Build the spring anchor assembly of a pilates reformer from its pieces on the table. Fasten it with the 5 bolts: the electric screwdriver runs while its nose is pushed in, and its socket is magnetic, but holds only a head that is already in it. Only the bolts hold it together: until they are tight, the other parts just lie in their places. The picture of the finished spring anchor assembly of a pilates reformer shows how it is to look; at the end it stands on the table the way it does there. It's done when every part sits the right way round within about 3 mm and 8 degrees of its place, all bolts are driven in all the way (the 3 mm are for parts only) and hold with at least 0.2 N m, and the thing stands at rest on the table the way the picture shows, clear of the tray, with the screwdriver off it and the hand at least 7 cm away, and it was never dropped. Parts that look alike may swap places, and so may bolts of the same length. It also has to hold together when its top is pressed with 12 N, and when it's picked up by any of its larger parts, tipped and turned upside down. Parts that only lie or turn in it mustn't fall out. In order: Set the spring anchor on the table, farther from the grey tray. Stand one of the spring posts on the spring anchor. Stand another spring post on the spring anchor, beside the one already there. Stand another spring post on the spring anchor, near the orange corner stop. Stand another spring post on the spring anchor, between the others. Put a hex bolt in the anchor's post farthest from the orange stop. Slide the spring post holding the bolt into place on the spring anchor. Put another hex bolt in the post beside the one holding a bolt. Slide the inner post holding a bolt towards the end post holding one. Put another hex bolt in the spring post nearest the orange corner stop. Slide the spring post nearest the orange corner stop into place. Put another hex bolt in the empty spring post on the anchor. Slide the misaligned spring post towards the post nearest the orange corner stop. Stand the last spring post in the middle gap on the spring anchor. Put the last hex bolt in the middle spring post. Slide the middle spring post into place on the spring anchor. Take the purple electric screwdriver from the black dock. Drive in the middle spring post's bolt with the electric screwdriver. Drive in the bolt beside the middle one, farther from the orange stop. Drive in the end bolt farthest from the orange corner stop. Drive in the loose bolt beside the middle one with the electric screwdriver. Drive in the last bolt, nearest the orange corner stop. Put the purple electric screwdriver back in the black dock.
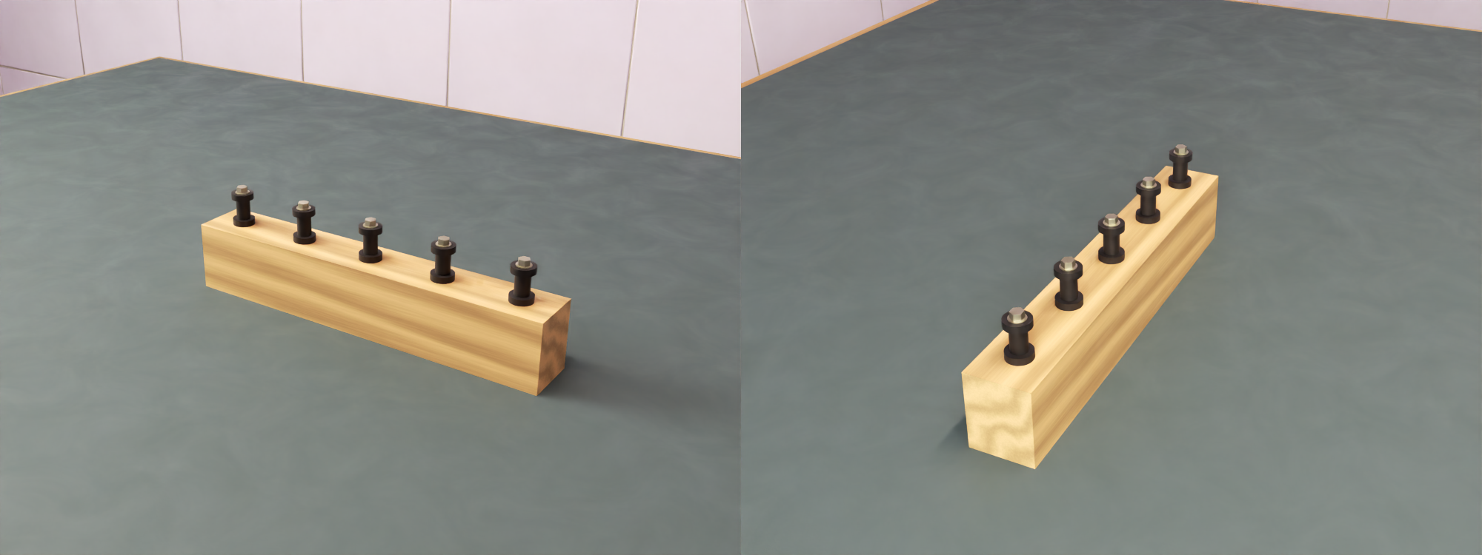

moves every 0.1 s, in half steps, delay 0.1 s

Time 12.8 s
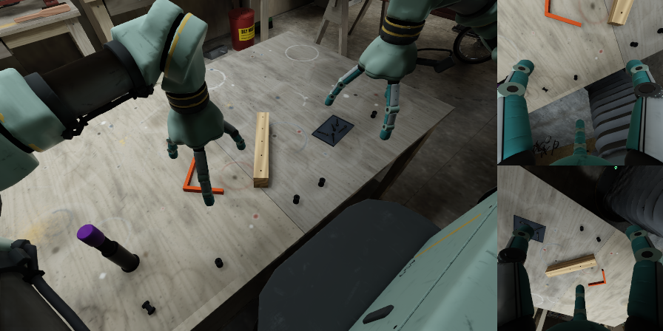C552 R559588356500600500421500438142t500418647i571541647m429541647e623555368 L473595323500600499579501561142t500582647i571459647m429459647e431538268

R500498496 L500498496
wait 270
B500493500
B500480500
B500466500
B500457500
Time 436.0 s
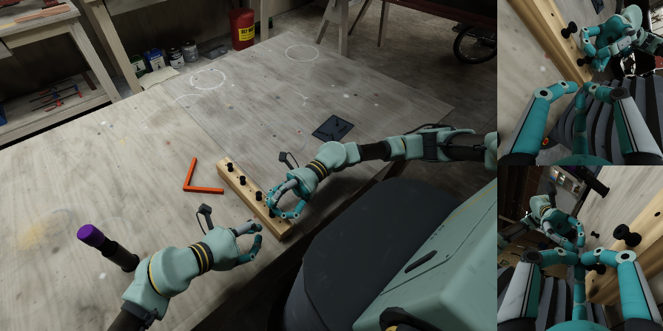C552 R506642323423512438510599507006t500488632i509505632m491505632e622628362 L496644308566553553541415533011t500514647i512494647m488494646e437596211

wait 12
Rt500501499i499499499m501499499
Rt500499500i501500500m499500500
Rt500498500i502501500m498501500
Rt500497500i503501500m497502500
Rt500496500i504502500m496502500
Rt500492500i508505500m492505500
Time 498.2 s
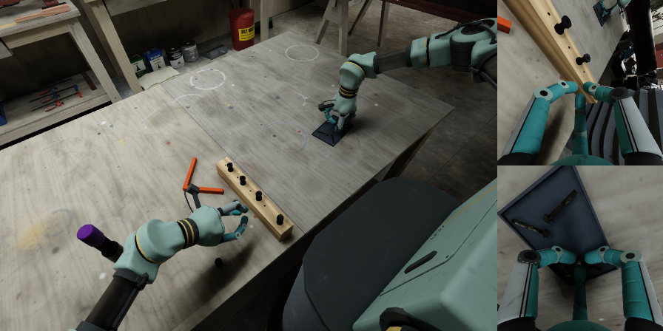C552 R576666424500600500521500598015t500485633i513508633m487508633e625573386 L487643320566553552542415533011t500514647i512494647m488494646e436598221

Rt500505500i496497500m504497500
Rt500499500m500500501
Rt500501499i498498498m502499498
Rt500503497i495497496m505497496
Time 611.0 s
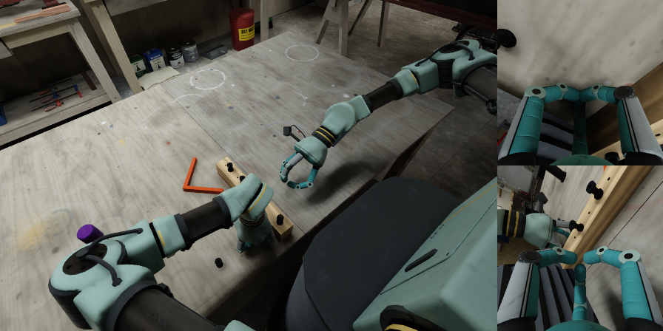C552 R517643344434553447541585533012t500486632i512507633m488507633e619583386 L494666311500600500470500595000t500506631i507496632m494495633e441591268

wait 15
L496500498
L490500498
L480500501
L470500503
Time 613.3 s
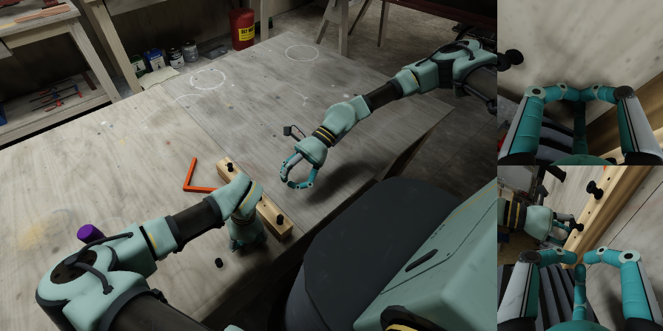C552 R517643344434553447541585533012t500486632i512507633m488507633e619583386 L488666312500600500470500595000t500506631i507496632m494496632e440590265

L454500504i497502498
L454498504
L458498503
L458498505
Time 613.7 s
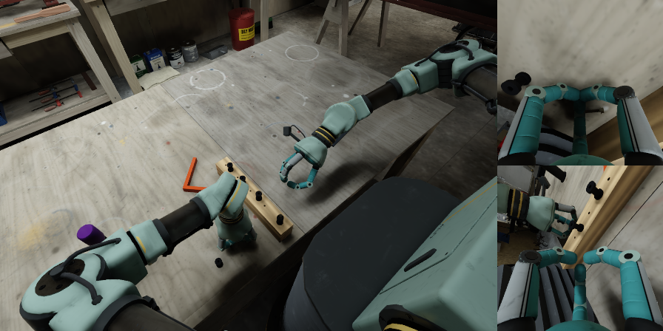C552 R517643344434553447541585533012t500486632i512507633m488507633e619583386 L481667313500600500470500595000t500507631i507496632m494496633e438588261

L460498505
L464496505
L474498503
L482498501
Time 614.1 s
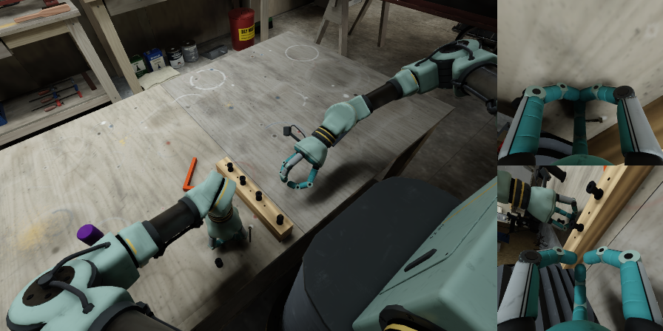C552 R517643344434553447541585533012t500486632i512507633m488507633e620583386 L475667314500600500470500595000t500507631i507496632m494496633e437588260

hold
hold
hold
L500498498
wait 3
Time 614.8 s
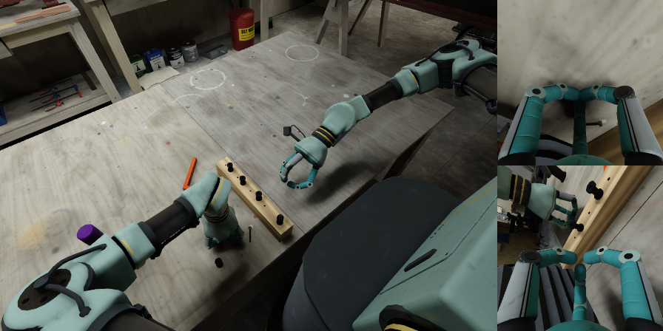C552 R517643344434553447541585533012t500486632i512507633m488507633e620583386 L474667314500600500470500595000t500507631i507496632m494496633e436587259

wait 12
Lt500502500i500500499m500501498
Lt500506501i504498500m495498499
Lt500508501i505497501m493497500
Li505497501
hold
hold
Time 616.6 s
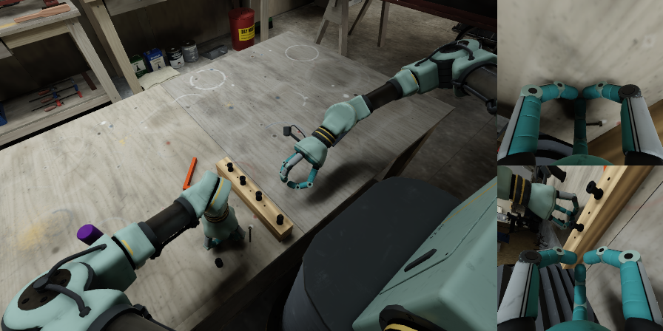C552 R517643344434553447541585533012t500486632i512507633m488507633e620583386 L474667314500600500470500595011t500514632i512493632m488493632e436587259

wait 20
L500496498
L500492498
L500484498
L502470496
L508456496
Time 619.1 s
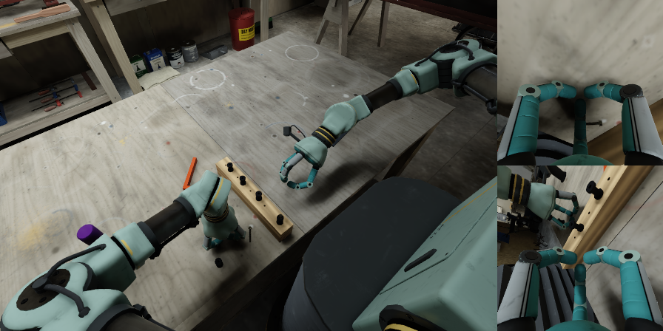C552 R517643344434553447541585533012t500486632i512507633m488507633e620583386 L473666314500600500470500595014t500515632i513493633m487493633e436587258

L518438493
L530426493
L542420491
L550422490
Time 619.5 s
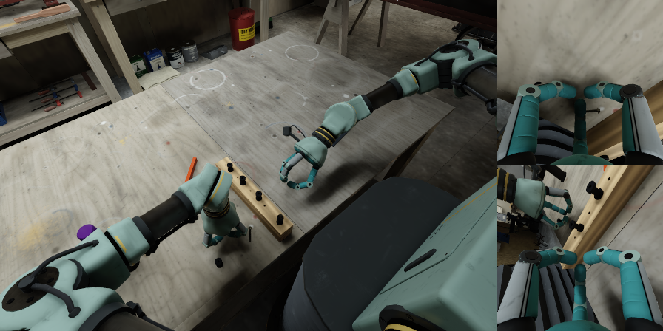C552 R517643344434553447541585533012t500486632i512507633m488507633e620583386 L476657314500600500469500595014t500515632i513493633m487493633e435581259

L546436490
L534452493500500500500
L520472493
L510484496
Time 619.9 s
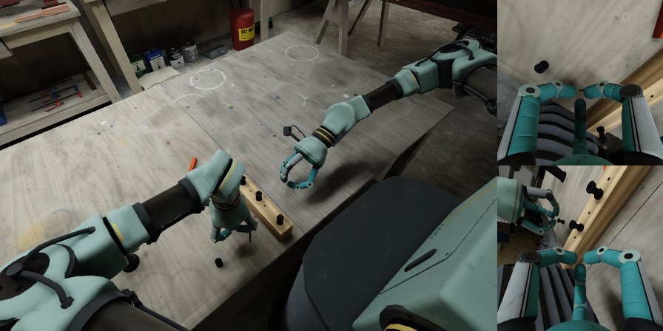C552 R517643344434553447541585533012t500486632i512507633m488507633e620583386 L482648313500600500470500595014t500515632i513493633m487493633e435577262

hold
hold
hold
hold
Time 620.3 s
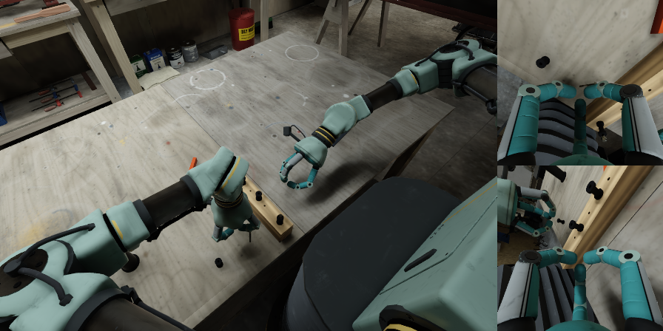C552 R517643344434553447541585533012t500486632i512507633m488507633e620583386 L483647312500600500469500595014t500515632i513493633m487493633e436577262

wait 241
L502500500500502500500
L508502508502506498500
L519504515506512494500
L529508527510520490500
L535508531512526488500
L535508531510524490500
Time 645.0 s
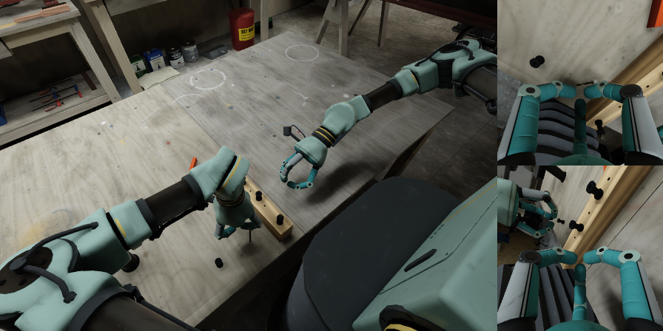C552 R517643344434553447541585533012t500486632i512507633m488507633e620583386 L485647315502600502474499597014t500515632i513493633m487493633e436578263

L527504523508520492500
L516502513
hold
hold
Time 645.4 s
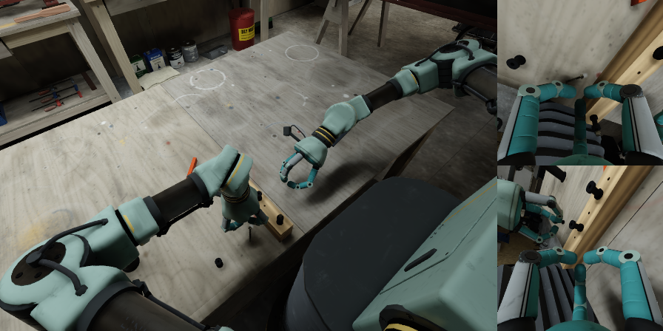C552 R517643345434553447541585533012t500486632i512507633m488507633e620583386 L490649319507600506485496599014t500515632i513493633m487493633e437580265

hold
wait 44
L500500498i499500500m501500500
L500506498
L502520498
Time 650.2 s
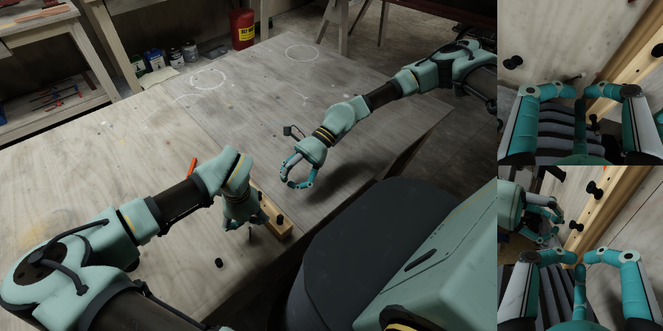C552 R517643344434553447541585533012t500486632i512507633m488507633e620583386 L490649319508600506486495599014t500515632i513492633m487493633e437580265

L504540500e506520506
L508556502
L508564504
L506562502
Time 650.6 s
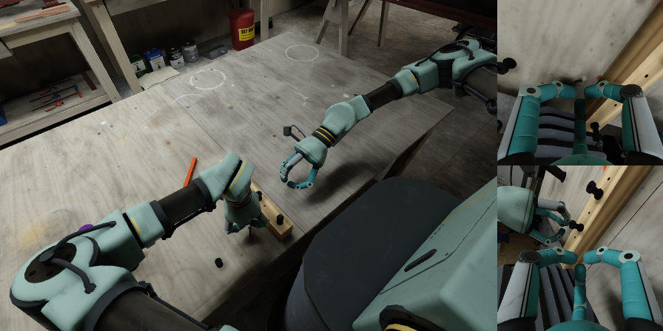C552 R517643344434553447541585533012t500486632i512507633m488507633e620583386 L491656320508600506486495599013t500515632i512493633m488493633e438584266

L504552498
L502540498
L502530496
L500524498
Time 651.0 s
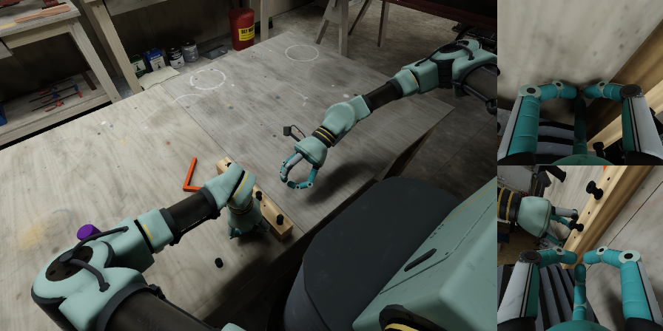C552 R517643344434553447541585533012t500486632i512507633m488507633e620583386 L491663320508600506486495599013t500515632i512493633m488493633e440588266

L502518498
L500512500
hold
hold
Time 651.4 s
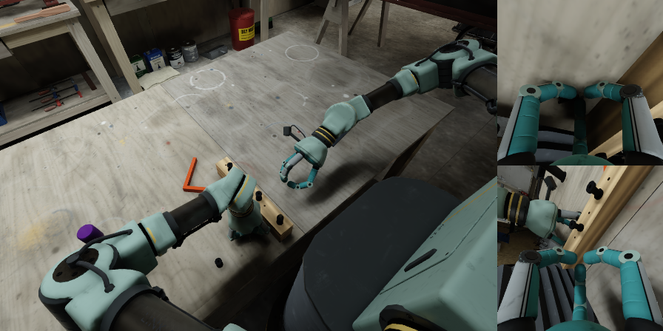C552 R517643344434553447541585533012t500486632i512507633m488507633e620583386 L491666320508600506486495599013t500515632i512493633m488493633e440590266

hold
hold
hold
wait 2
Li501500500
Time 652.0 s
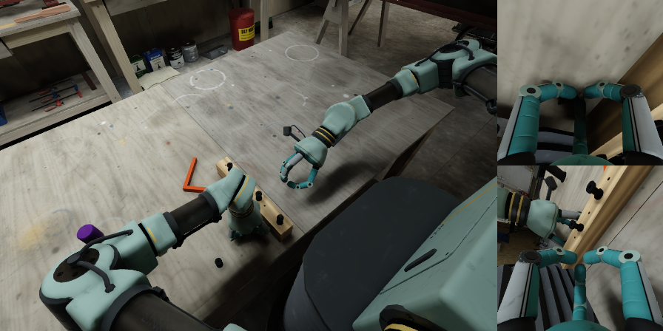C552 R517643344434553447541585533012t500486632i512507633m488507633e620583386 L491666320508600506486495599013t500515632i512493633m488493633e440591266

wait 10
Lt500499500i499501500m501501500
Lt500495500i496502500m504503500
hold
Lt500495500i496502500m505503500
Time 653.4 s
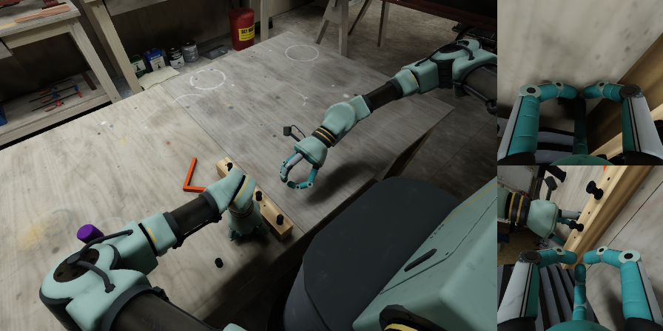C552 R517643344434553447541585533012t500486632i512507633m488507633e620583386 L491667320508600506486495599009t500512633i511494633m489494633e440591266

Lt500501500i496503500m500500499
Lt500499499i498501499m503502498
Lt500497498i497502497m504503496
hold
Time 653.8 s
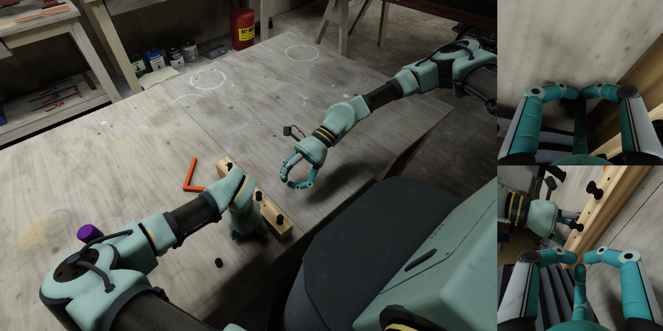C552 R517643344434553447541585533012t500486632i512507633m488507633e620583386 L491666320508600506486495599006t500512633i509495633m490494633e440591266

L502498498t500497498
Lm503502498
hold
hold
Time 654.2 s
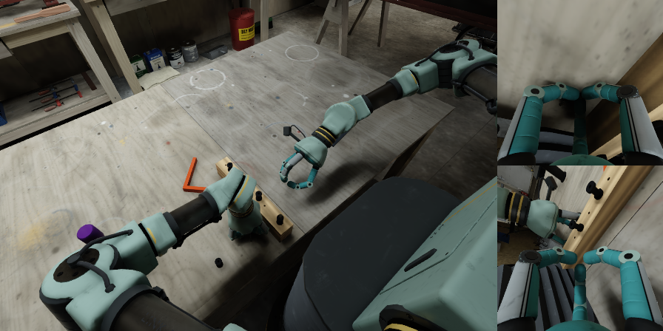C552 R517643345434553447541585533012t500486632i512507633m488507633e620583386 L491667320508600506486495599005t500511633i509495632m491495632e440591266

hold
Lm503503498
hold
hold
hold
Li498502498
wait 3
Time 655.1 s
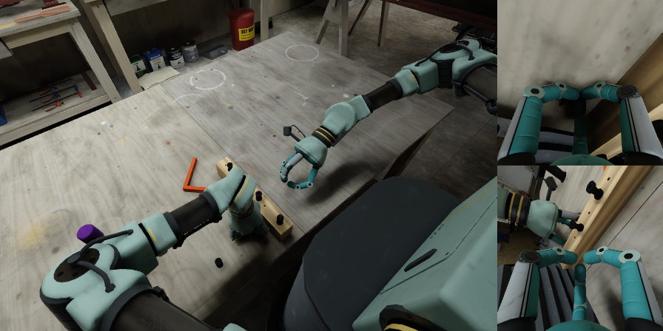C552 R517643344434553447541585533012t500486632i512507633m488507633e620583386 L491667320508600506486495599005t500511632i509495632m491495633e440591266

hold
Lm502503498
Lt500497498i499502499
hold
L500498498
L496498496
L490498496
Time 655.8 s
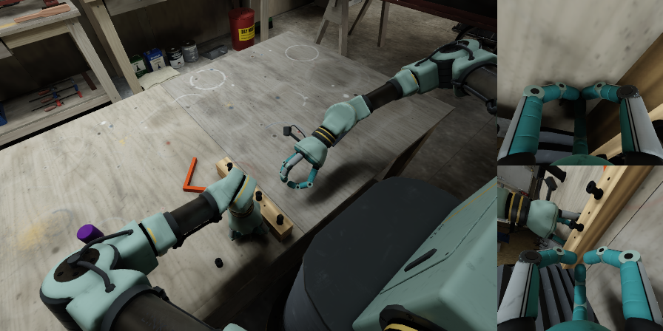C552 R517643344434553447541585533012t500486632i512507633m488507633e620583386 L491667320508600506486495599005t500511632i509495632m491495633e440591266

L482496497
L474496495
L468496493
L464498491
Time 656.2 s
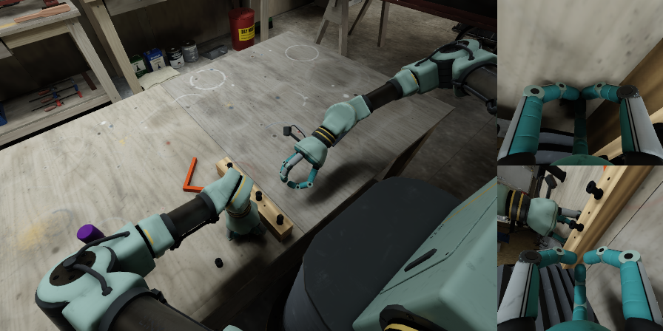C552 R517643344434553447541585533012t500486632i512507633m488507633e620583386 L489666320508600506486495599005t500511632i509495632m491495633e439590264

L462498493
L464498493
L464498495
L468498493
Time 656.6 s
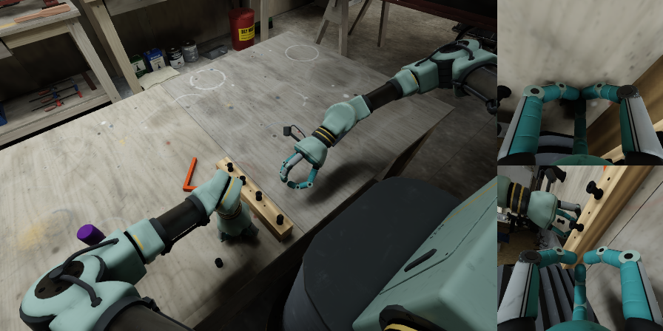C552 R517643344434553447541585533012t500486632i512507633m488507633e620583386 L483666319508600506486495599005t500511632i509495632m491495633e438589261

L474498495
L482498497
hold
hold
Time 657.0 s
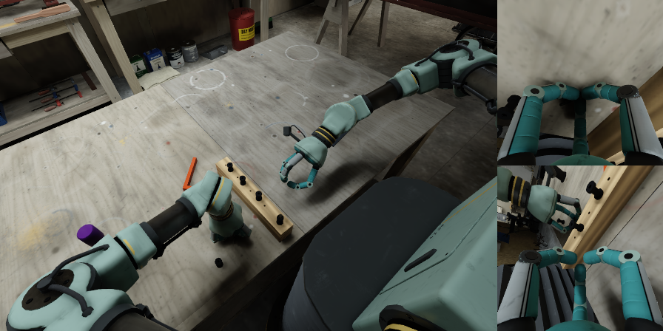C552 R517643344434553447541585533012t500486632i512507633m488507633e620583386 L479667318508600506486495599005t500511632i509495632m491495633e437588258

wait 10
Li499502499
hold
hold
hold
hold
hold
Lm502502499
Lt500499499i500501500m501501500
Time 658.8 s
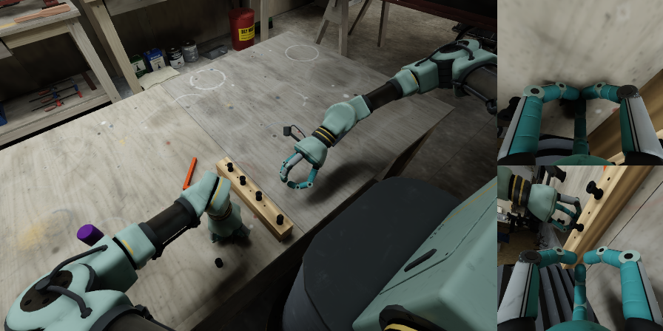C552 R517643344434553447541585533012t500486632i512507633m488507633e620583386 L479667318508600506486495599005t500511632i509495632m491495633e436588258

Lt500501500i501500500m499500500
Lt500502500i502499500m498499500
Lt500503500i503498500m497498500
L500498498
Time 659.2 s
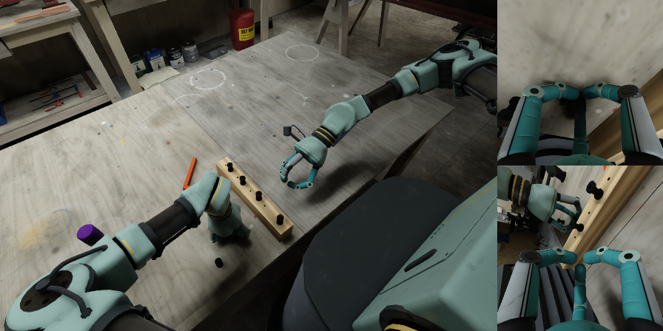C552 R517643344434553447541585533012t500486632i512507633m488507633e620583386 L479666318508600506486495599008t500513633i510494632m490495633e436588258

Lm498499500
Li501499500
hold
Li501500500
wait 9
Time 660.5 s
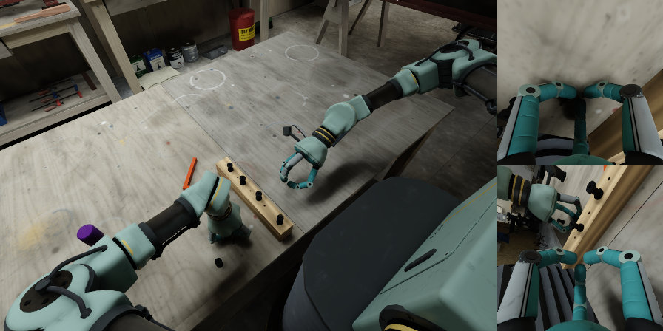C552 R517643344434553447541585533012t500486632i512507633m488507633e620583386 L478667318508600506486495599013t500515633i513493632m487493633e436588258

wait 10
L500492498
L500486498
L504472498500500502500
L510458498498500504500
L520448495494500508500
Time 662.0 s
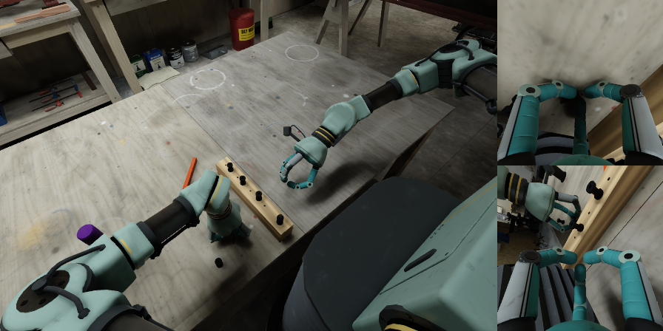C552 R517643344434553447541585533012t500486632i512507633m488507633e620583386 L479664318507600506486495599013t500515633i513493632m487493633e436586259

L528442491492500510500
L532450487490500512500
L530460487490500510500
L524474489492500508500
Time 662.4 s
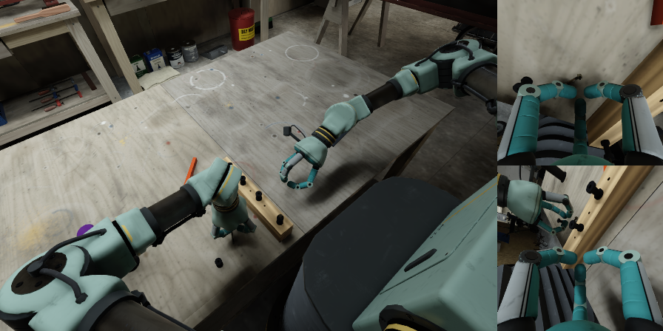C552 R517643344434553447541585533012t500486632i512507633m488507633e620583386 L482657317502600502486498599013t500515633i513493632m487493633e436582262

hold
hold
hold
hold
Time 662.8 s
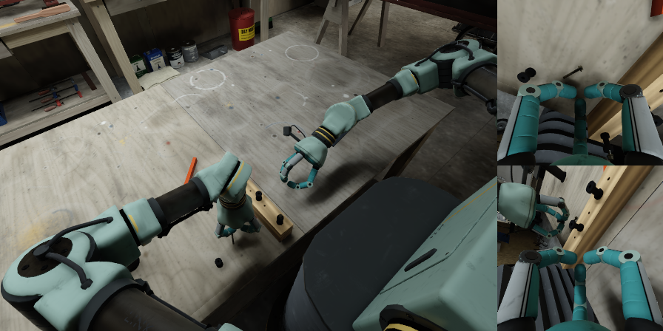C552 R517643344434553447541585533012t500486632i512507633m488507633e620583386 L484654316500600500486500599013t500515633i513493632m487493633e438580266

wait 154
L498500500
L494508502
L484520507502498500500
L474534511502496500500
L468542511502494500500
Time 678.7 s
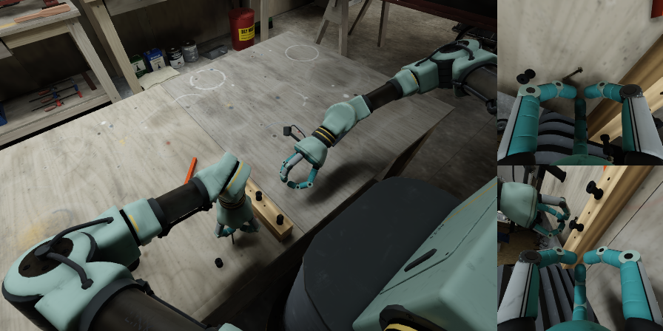C552 R517643344434553447541585533012t500486632i512507633m488507633e620583386 L484656317500600500486500599013t500515633i513493632m487493633e438580266

L470544509500494500500
L478540507
L488534502
L496528500
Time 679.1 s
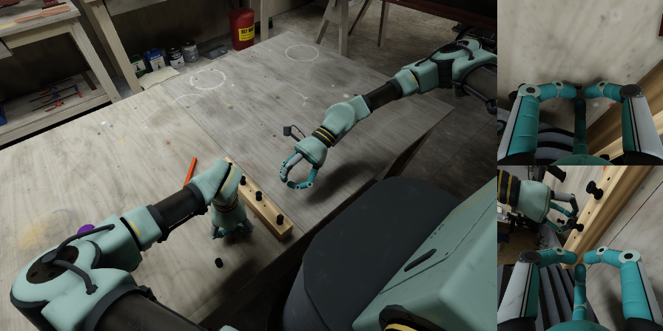C552 R517643344434553447541585533012t500486632i512507633m488507633e620583386 L479662319500600500483500599013t500515633i513493632m487493633e438584265

L500522498
L500514498
L500510496
hold
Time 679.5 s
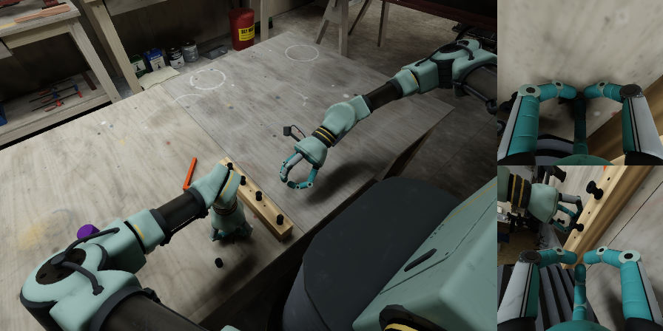C552 R517643344434553447541585533012t500486632i512507633m488507633e620583386 L478666319500600500483500599013t500515633i513493632m487493633e438586265

Lm500499500
hold
hold
Lm499499500
hold
hold
Li500499501
hold
Lm500499501
Li501499501
hold
hold
hold
Lt500501501
hold
hold
Lm499499501
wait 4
L502502496
L502504496m499499502
Li502498502
hold
hold
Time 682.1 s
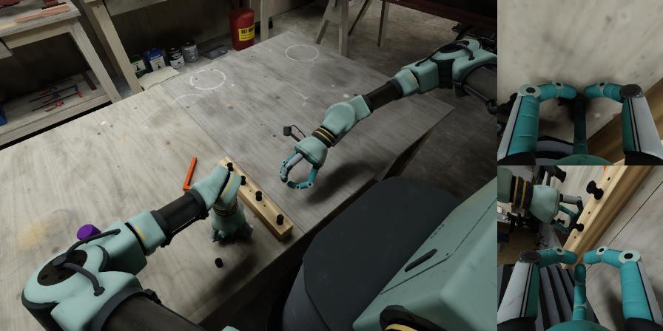C552 R517643344434553447541585533012t500486632i512507633m488507633e619583386 L478667319500600500483500599014t500515633i513493632m487493632e438587265

hold
hold
hold
hold
hold
hold
Lm498498502
hold
Lt500501501
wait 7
Lt500495501i496502501m503502501
Lt500495500i496502500m504502500
Lt500495500m504503500
Li495503500m505503500
L500504498t500498498i497502498m502502498
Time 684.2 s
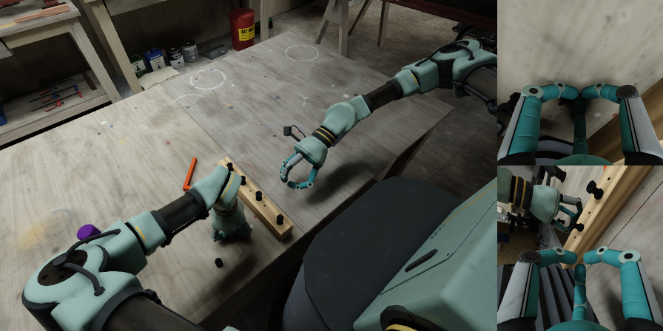C552 R517643344434553447541585533012t500486632i512507633m488507633e619583386 L479667319500600500483500599007t500511633i510494633m490494633e438587265

Lt500496497i495503496m505503496
Lt500494495i492504493m507504493
Li493504495m507504495
Lt500495497
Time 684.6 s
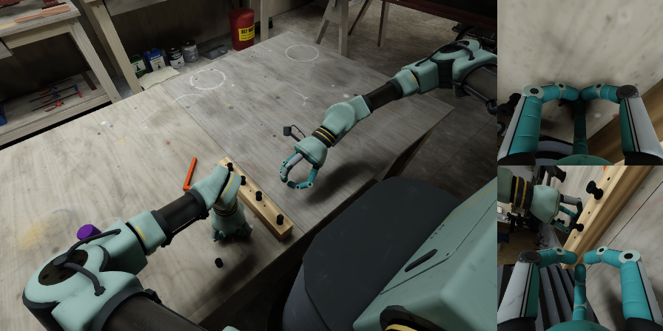C552 R517643345434553447541585533012t500486632i512507633m488507633e619583386 L478667319500600500483500599005t500510631i509494631m491494631e439587265

hold
hold
hold
Li494505496
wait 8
Li495505496
Lt500494497i493506495m507505495
L500496496i492506494m508506494
L500488498i493506495m508506495
